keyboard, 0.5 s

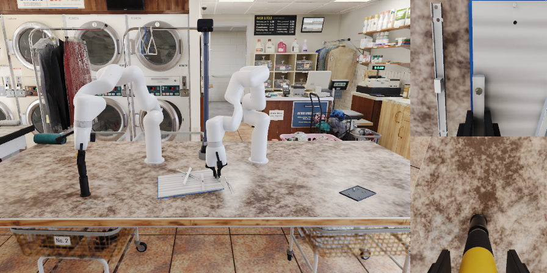R -573 438 1205, -14 99 -6, -36 1 93, 60. L 59 568 1330, 7 100 1, -99 7 -15, 10. Camera 627, 0 27 96, 100 0 0

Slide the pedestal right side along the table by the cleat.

L> a18 s3 x10
